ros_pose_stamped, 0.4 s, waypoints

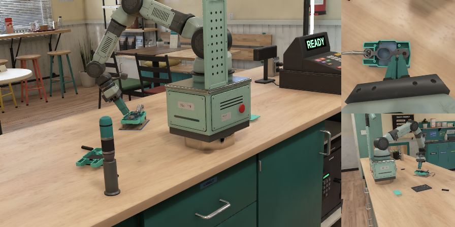R 421 56 75, -36 -34 -87, -67 74 0, 6. Camera -1038 1251 552, 68 -69 -26, -72 -69 -5
pose: {position: {x: 0.4208, y: 0.0562, z: 0.0752}, orientation: {x: 0.350, y: -0.901, z: 0.094, w: 0.238}}
gripper: {position: 0.0062}

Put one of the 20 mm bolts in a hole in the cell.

pose: {position: {x: 0.4207, y: 0.0562, z: 0.0711}, orientation: {x: 0.350, y: -0.901, z: 0.094, w: 0.237}}
gripper: {position: 0.0000}
